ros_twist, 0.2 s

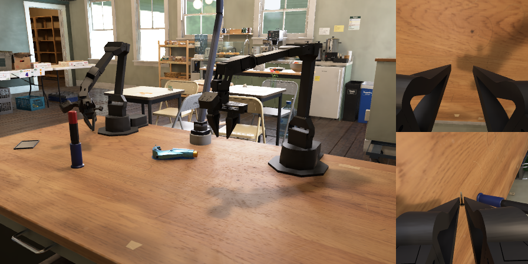R 347 -326 98, 35 56 -75, 50 57 65, 6. L 365 308 172, 1 -1 -100, 0 100 -1, 34. Camera 1244 776 450, -81 -52 -26, -54 84 0

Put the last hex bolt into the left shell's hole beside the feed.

right_twist: {linear: {x: -0.026, y: 0.114, z: 0.014}, angular: {x: -0.20, y: -0.30, z: 0.59}}
right_gripper: {position: 0.000}
left_twist: {linear: {x: 0.000, y: 0.000, z: 0.000}, angular: {x: 0.00, y: 0.00, z: 0.00}}
left_gripper: {position: 0.034}
